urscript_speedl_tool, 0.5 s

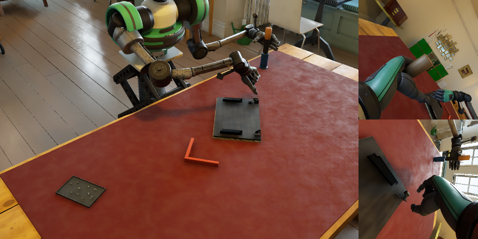R 351 879 1485, 57 80 -19, 8 17 98, 25, tips 15 19 124, 15 74 126, 7 43 74, -10 40 66, -21 39 59. L 457 789 1823, -29 -5 -96, -96 2 29, 96, tips 15 12 123, 21 -106 124, 4 -106 125, -13 -107 121, -28 -104 102. Base. Camera 1720, 0 58 82, 100 0 0

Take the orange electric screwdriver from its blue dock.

speedl(in_tool([0.000, 0.000, 0.000, 0.00, 0.00, 0.00]), a=5) # right
rq_move(190) # right
set_thumb([0.000, 0.000, 0.000]) # right
set_index([0.000, 0.000, 0.000]) # right
set_middle([0.000, 0.000, 0.000]) # right
set_ring([0.000, 0.000, 0.000]) # right
set_little([0.000, 0.000, 0.000]) # right
speedl(in_tool([0.000, 0.000, 0.010, 0.00, 0.00, 0.00]), a=5) # left
rq_move(0) # left
set_thumb([0.000, 0.000, 0.000]) # left
set_index([0.002, 0.000, 0.000]) # left
set_middle([0.000, 0.000, 0.000]) # left
set_ring([0.000, 0.022, 0.004]) # left
set_little([0.000, 0.004, 0.002]) # left
set_base([0.000, 0.000, 0.000])
